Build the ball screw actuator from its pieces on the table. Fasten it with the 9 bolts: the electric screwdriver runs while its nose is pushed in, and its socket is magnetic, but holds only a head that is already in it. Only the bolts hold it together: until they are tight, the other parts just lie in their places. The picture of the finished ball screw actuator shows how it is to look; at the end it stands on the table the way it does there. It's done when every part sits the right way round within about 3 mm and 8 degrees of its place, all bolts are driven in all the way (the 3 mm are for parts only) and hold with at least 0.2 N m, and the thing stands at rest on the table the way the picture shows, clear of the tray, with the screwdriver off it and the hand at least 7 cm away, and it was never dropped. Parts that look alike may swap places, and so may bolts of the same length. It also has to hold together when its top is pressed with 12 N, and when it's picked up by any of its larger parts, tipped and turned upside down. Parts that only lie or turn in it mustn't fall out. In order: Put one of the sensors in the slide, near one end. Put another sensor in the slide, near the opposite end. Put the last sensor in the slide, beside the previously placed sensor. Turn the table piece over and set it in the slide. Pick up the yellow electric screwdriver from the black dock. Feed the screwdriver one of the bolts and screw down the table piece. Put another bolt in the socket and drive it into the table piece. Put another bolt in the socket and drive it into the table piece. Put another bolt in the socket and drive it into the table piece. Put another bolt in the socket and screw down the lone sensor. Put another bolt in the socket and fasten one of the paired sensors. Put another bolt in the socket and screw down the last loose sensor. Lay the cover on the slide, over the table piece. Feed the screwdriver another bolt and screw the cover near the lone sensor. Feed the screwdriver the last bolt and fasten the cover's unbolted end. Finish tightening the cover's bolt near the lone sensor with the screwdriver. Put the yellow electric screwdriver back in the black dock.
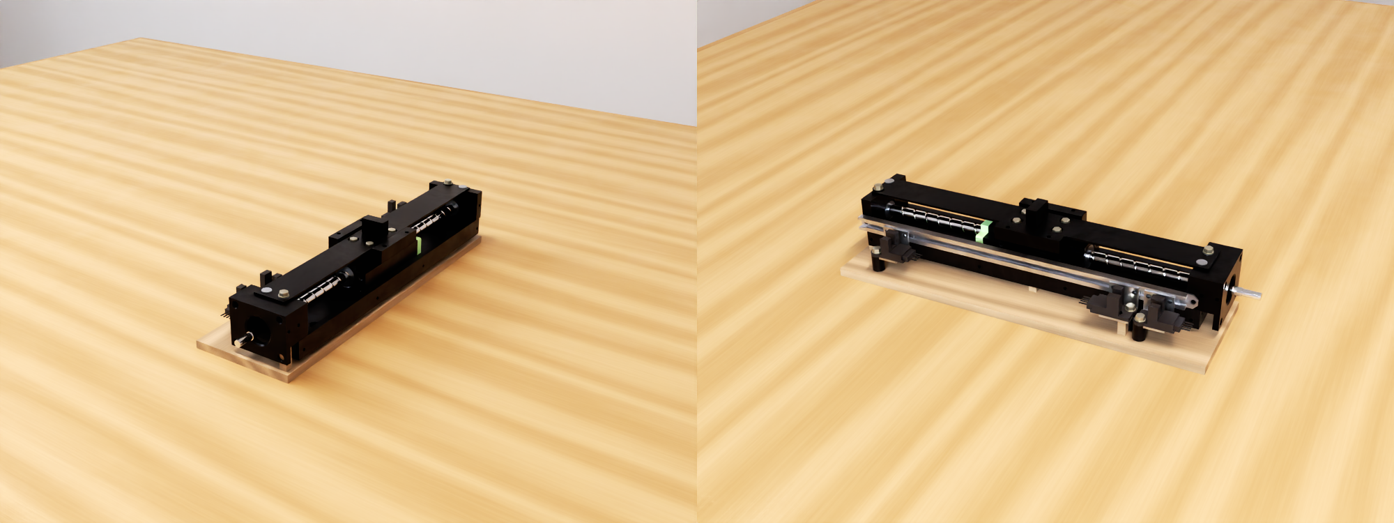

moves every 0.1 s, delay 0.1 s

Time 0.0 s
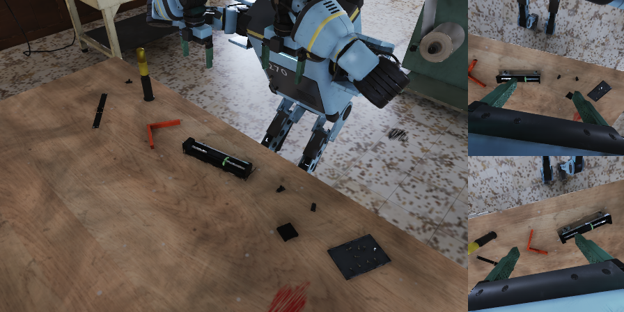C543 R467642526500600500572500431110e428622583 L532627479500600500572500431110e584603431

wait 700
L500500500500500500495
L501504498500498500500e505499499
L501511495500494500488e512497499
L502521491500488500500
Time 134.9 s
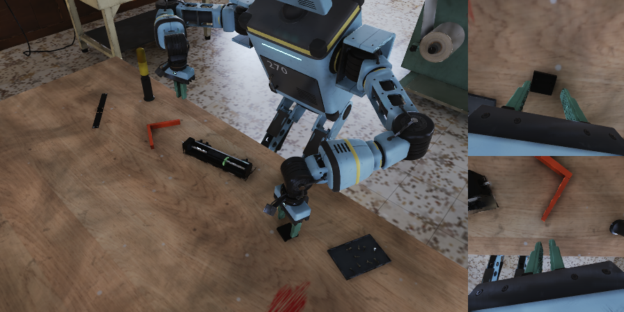C543 R447688541500600500413500549014e430635616 L538709404501600500457500590060e611638424

L501514497
L501510499
hold
hold
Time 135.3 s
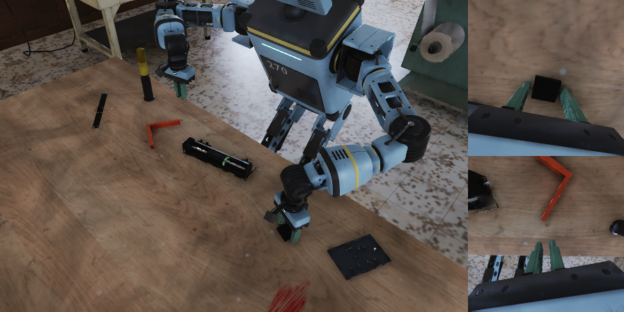C543 R447688541500600500413500549014e430635616 L539715403501600500457500590060e610641424

L500500500500500500460
L500500500500500500460
L500500500500500500460
L500500500500500500490
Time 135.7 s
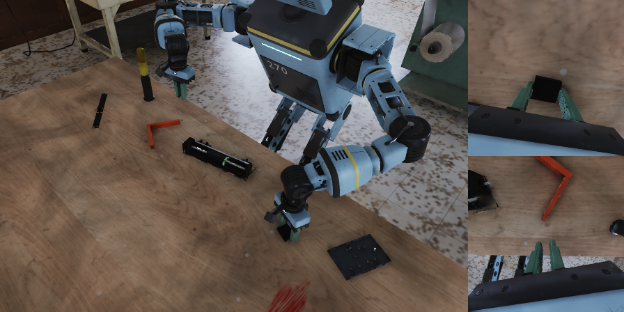C543 R447688541500600500413500549014e430635616 L539715403501600500457500590047e610641424

L500500500500500500490
L500500500500500500490
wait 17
L500496500
L500488500
L499478504502498499500
L495471510506493497500
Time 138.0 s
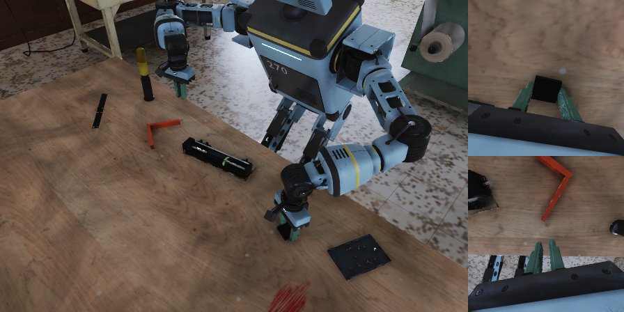C543 R447688541500600500413500549014e430635616 L539713403501600500457500590047e611640424

L489470519511488494500e483488497
R500500500e500498500 L482476531518482492500
L478481539523478492500
L477483540525478495500
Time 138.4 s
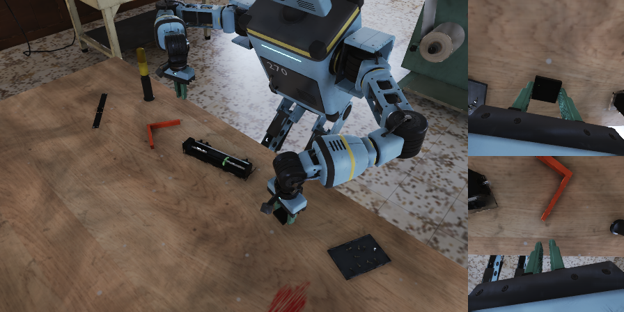C543 R447688541500600500413500549014e429635616 L534701412507598518441490580047e604635423

R501498500 L478485540525479497500
R501486499 L476481538525480500500
R503479495495497501505 L476481538525481502500
R507480483486490502500 L476482537524482505500
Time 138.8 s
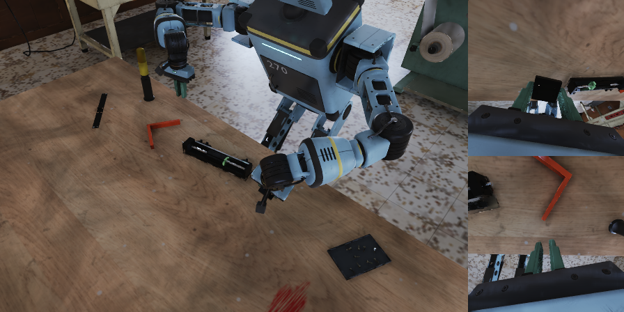C543 R447685541500600500413500549014e429634616 L524693429500584554418469548047e597639424

R512484473479483502508 L475481536523483508500e510513500
R515489468475481500500e504502514 L474480535522484510500
R517492466472481498506 L473480535520485512500
R517493465471481496500 L473480535518486515500
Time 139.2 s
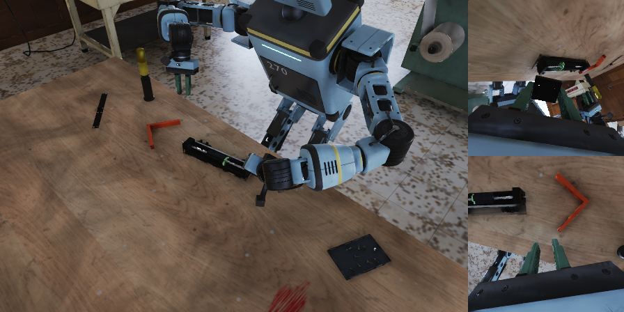C543 R452678530501596472404509528025e431634620 L513685445475559577415449512047e600645424

R518493465472482494506 L474481535516486516500
R519492466473483491500 L474481535513487517500
R520491467474483489506 L474481534510488519500e507533510
R520491467475484487500 L474482532508489520500e502540513
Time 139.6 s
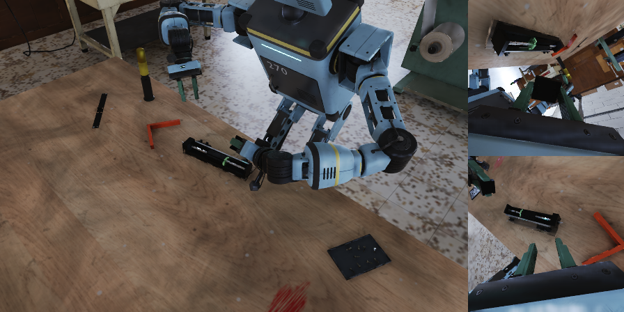C543 R460675515522576438403523494037e432637624 L501676461449531580429432481047e605654426

R520491467477486484506 L475482530506490519500
R520490467478487482500 L478483530503491518500e494530512
R519489468480488481506 L482485525501493515500e492527513
R518489470482489480500 L488489517500495510500
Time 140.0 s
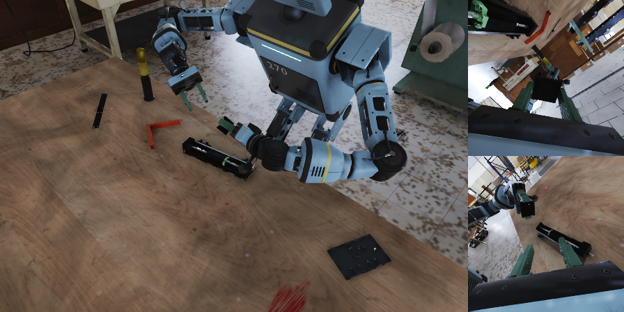C543 R469671501551543425415536463049e431646618 L490668474432508573454418466047e604668431

R517489471484490480504 L493493509499497506500
R518491473488491481500
R518493476492494485500
R516497482496497492500
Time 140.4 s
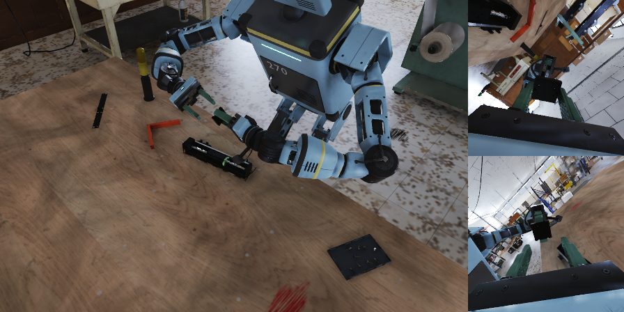C543 R477666488570508429435548441059e434665604 L486665479428501570464414464047e602673434

R511499489
R505500495
hold
hold
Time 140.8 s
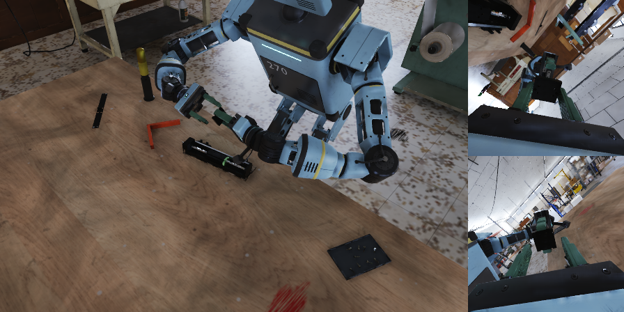C543 R482665483572500431440550438059e435670597 L486665479428501570464414464047e602673434

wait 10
R503500499
R508499496
R511499493499500499500
R510499492
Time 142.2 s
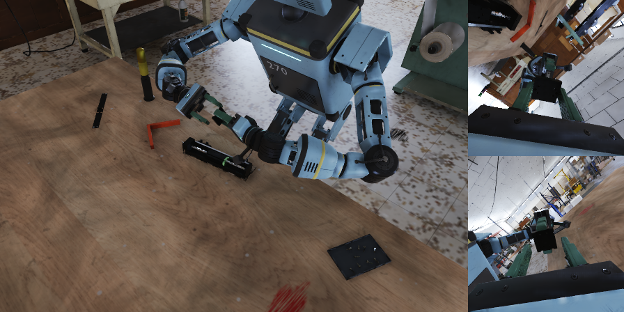C543 R483665482572500431440550438059e435670596 L486665479428501570464414464047e602673434

R507499493
R506499495
R504501496
hold
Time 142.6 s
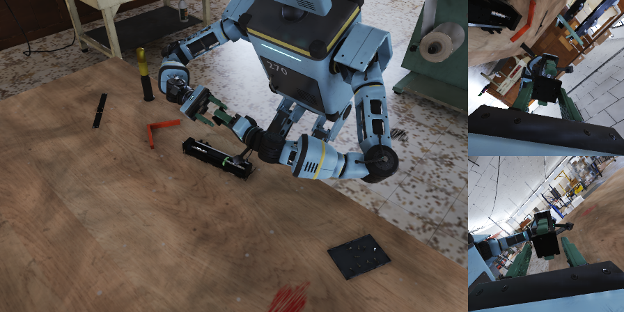C543 R487665479572499431441550437059e436671593 L486665479428501570464414464047e602673434

hold
R500500500500500500460
R500500500500500500460
R500500500500500500460
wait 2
R500500500500500500460
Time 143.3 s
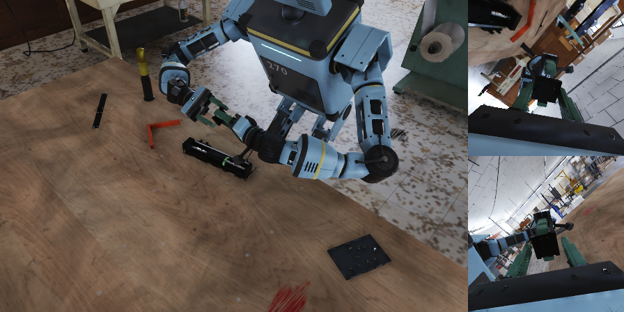C543 R487665478572499431441550437057e436672592 L486665479428501570464414464047e602673434

R500500500500500500460
R500500500500500500490
R500500500500500500490
R500500500500500500490
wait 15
L500500500500500500514
hold
hold
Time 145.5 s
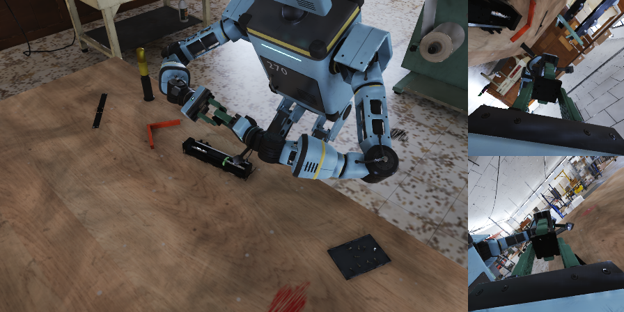C543 R487665478572499431441550437045e436672592 L486665479428501570464414464051e602673434

hold
L502500498
L507501494
L512501489
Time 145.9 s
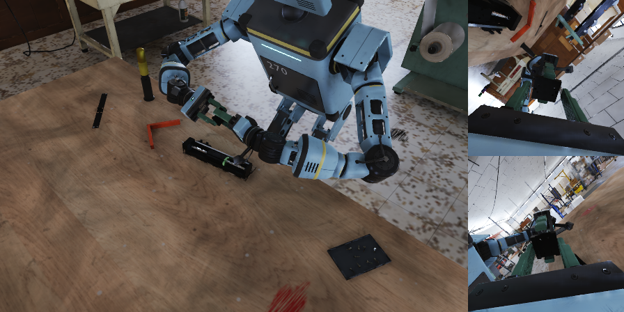C543 R487665478572499431441550437045e436672592 L487665479428501570464414464061e603673434

L516500484
L516501485
L511500489
L506500494
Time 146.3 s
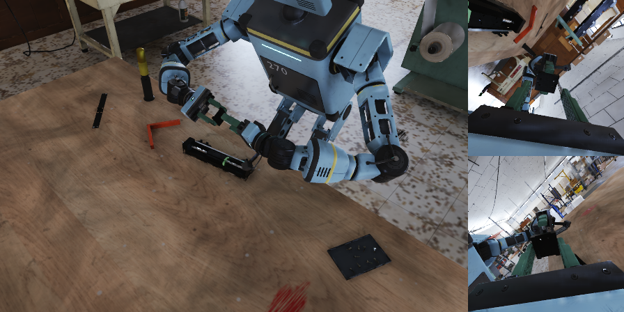C543 R487665478572499431441550437045e436672592 L493665473428501570464414464061e609673434

L502500497
hold
hold
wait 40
R501494501 L500494500
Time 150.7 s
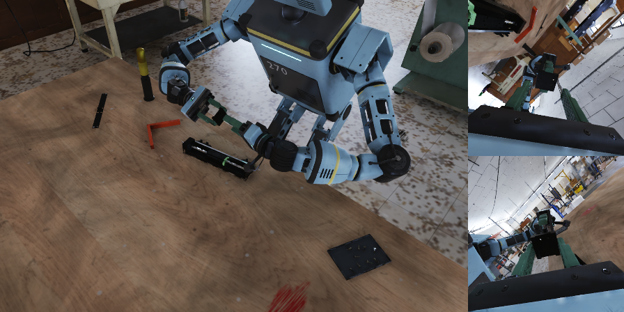C543 R487665478572499431441550437045e436672592 L494665471428501570464414464061e611673434

R501486501501500501500 L501487499500499500500
R502489500504494509500e487472491 L508488494501493493500
R503500499507487519500 L518496487502485484500
R502511499509485524500 L524505483501482480500
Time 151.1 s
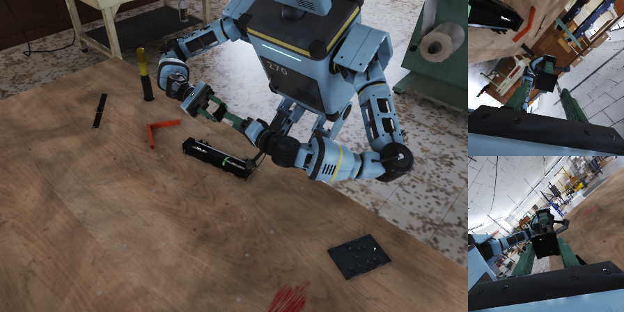C543 R488661478575505434440549436045e433666590 L496661470425504566462416462061e613669433

R501519499510486524500 L525511483500482479500
R499522499510486523500 L525514483500483479500
R498522499509487523500 L525515484500485479500
R499522499508489523500 L525516485500487478500
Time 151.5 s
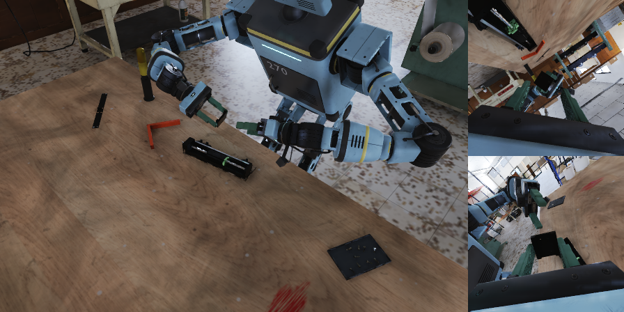C543 R488668478579540454440537429045e430651579 L506665463415529544450430449061e630648430

R498523499509490525500 L526517485499487477500
R497524499510489529500e507467467 L529520483497485473500e510481503
R496525499510488532500 L534522481496485469500
R495526499510489533500 L539521480496486467500
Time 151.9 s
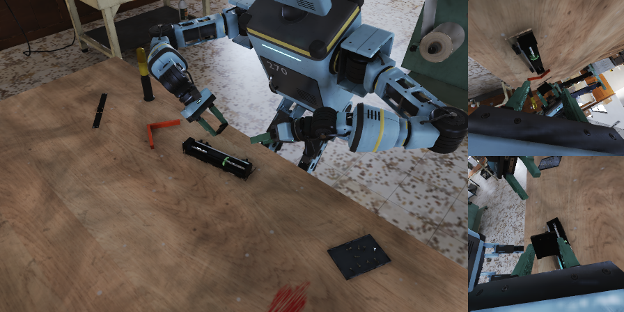C543 R487679478563574475441524422045e432640565 L518673456423559526440448439061e637638432

R494527498510491533500 L542521481495488466500
R494526498509492533500 L543519482494491466500
R494525498508494530500e524479465 L542518483495494466500
R496525499505497521500 L538516485495496468500e479494491
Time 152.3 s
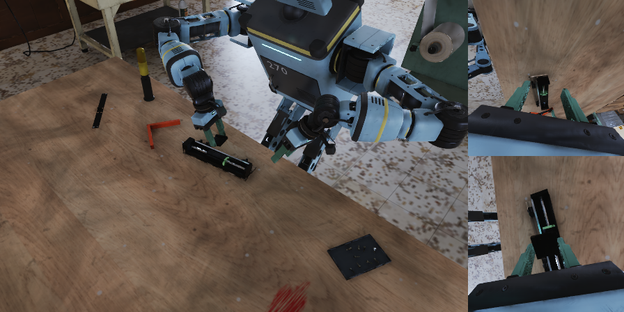C543 R485690477521598495446507416045e440628549 L537682447458590508433475430061e636634431

R497523500502498511500 L531513489495498473500
R498519501501499504500 L521508492497499480500
R500513501500500501500 L512504495499500487500
L505502498
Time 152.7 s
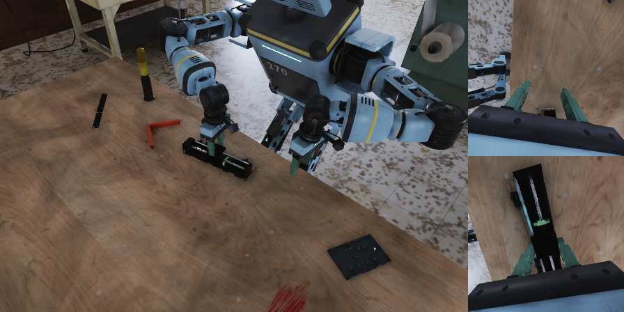C543 R483700477500600500448500414045e445627541 L550687442495600500431497428061e629633428

R501501500
hold
hold
hold
hold
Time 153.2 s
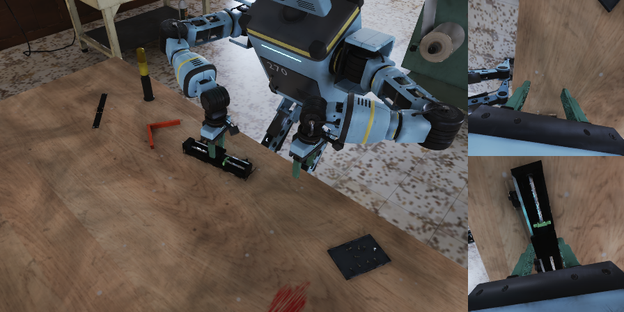C543 R483702477500600500448500415045e445628541 L552688441500600500431501428061e627632427

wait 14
R500501500
R499504500
R498506500
R499504500
R499503500
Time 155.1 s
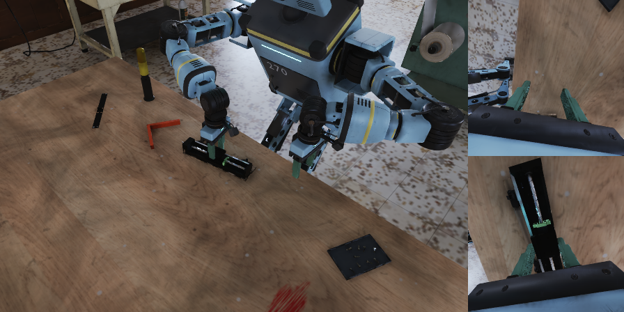C543 R483703477500600500448500415045e445629541 L551688441500600500431501428061e627633427

R500503500
R500503501
hold
hold
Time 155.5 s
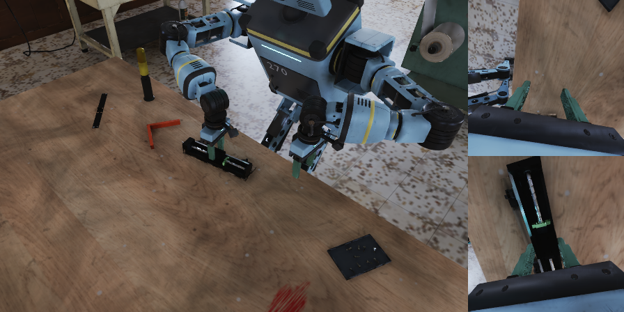C543 R483704477500600500448500415045e445629541 L552688441500600500431501428061e627632427

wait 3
R500502500500500500514
R500501500500500500512
hold
hold
R500496501
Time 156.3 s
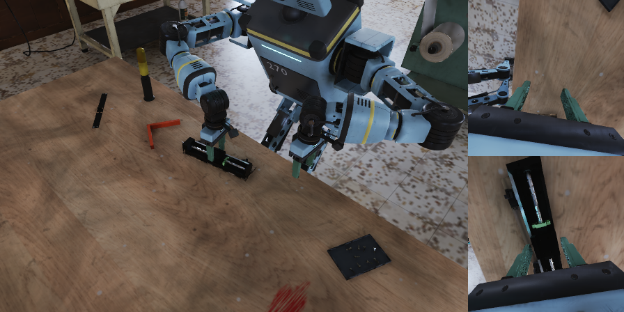C543 R483705477500600500448500414057e445629541 L551688441500600500431501428061e627633427

R501489501
R501484500
R501484499
R501488499
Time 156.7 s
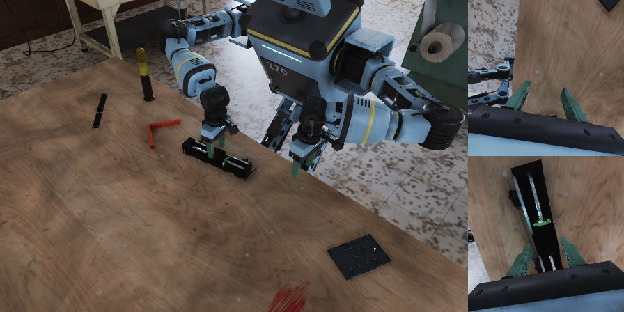C543 R483701477500600499448499415057e445627542 L551688441500600500431501428061e627633427

hold
hold
hold
hold
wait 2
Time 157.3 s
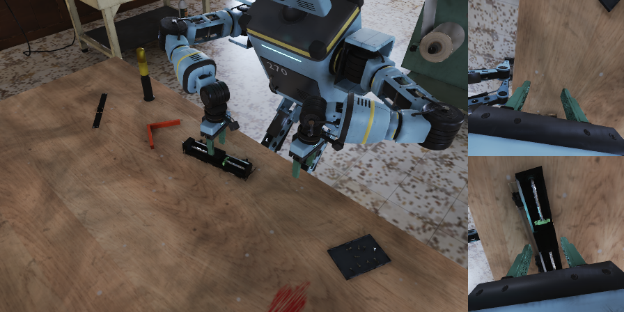C543 R483698477500600500448500415057e445626542 L551688441500600500431501428061e627633427

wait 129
R499497500
R498490501
R496483505500503500500e497487507
R490480517500508500500 Le500499500
R482480527500513500500e483484528
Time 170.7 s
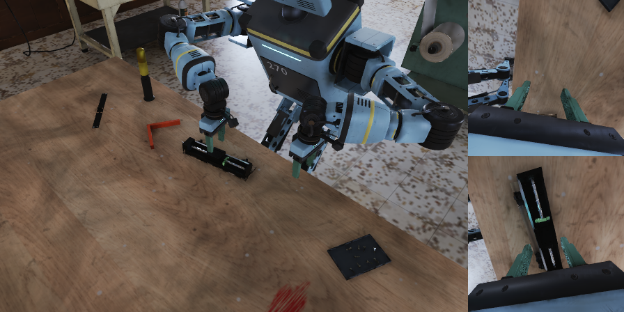C543 R483693478500600500447500415057e444623543 L552688441500600500431501428061e627631427

R476484534501517499500
R471481534500518500500 L500498500499500500500
R468486537501518500500
R467484537500518500500
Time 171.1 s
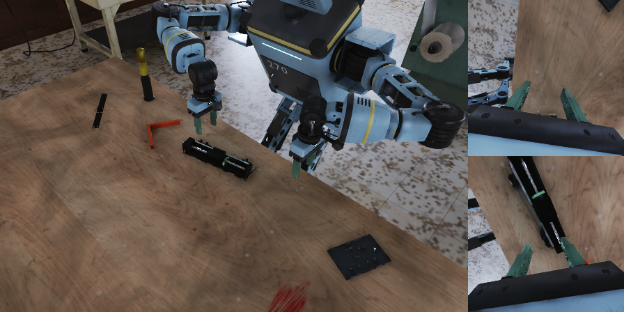C543 R473685491500600499428500430057e436617558 L552688441501600500431500428061e627631427

R469484538500518500500e487490548
R472485540501518500500
R474485540501518500500
R474486538501519500500
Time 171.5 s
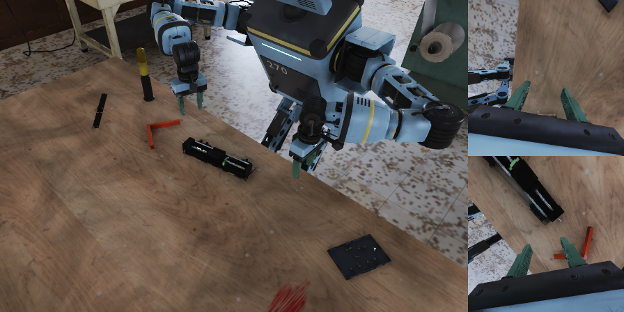C543 R459678508500600499412500453057e430614579 L552688441501600500431500428061e627632427

R474486536501519500500
R473486535500518500500
R472485535500518500500e504500543
R471485535501518500500
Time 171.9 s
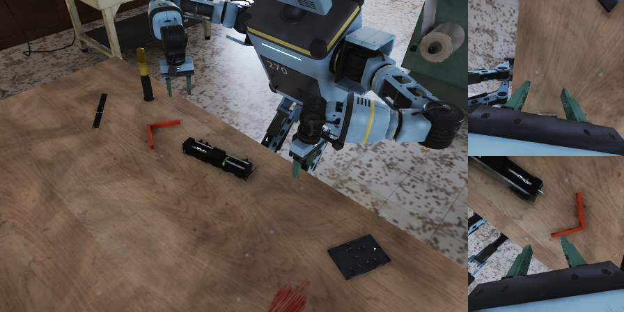C543 R447672524500600499402500480057e429614600 L552688441501600500431500428061e627632427

R470485534501518500500
R469484534500518500500
R470484536500518500500
R471483536501518500500e510504531
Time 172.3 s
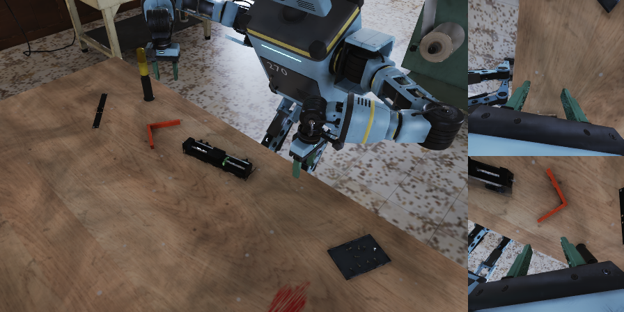C543 R434665540500600499400500508057e431616617 L552688441501600500431500428061e627632427

R473483535501518500500
R474484534501518501500
R472485535501518501500
R470485535500518500500
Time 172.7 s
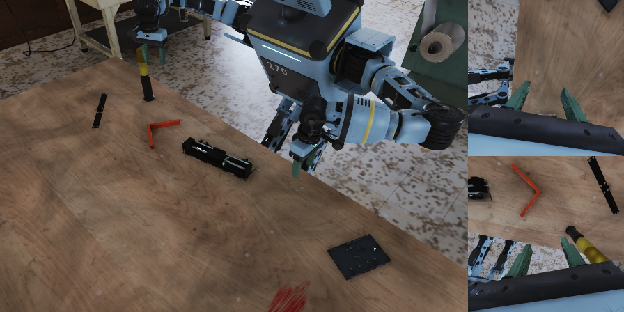C543 R422658556500600499406500535057e436619630 L552688441501600500431500428061e627632427

R470484536500518500500
R471485536501518500500
R474490534501516500500
R480498528501513501500
